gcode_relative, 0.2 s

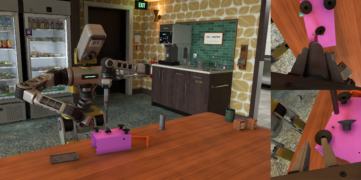R 367 -103 924, -45 69 -57, 88 46 -14, 24. L 380 -7 1068, 3 -4 -100, 85 -53 5, 32. Base. Camera 1692 -629 1411, -83 52 -20, 53 85 2

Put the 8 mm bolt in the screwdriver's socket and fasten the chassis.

T1 G91 G1 X5.3 Y13.0 Z1.6 A-6.0 B-2.8 C-1.6 S29.7
T2 G91 G1 X8.8 Y18.2 Z13.9 A-2.2 B-3.5 C0.1 S22.1
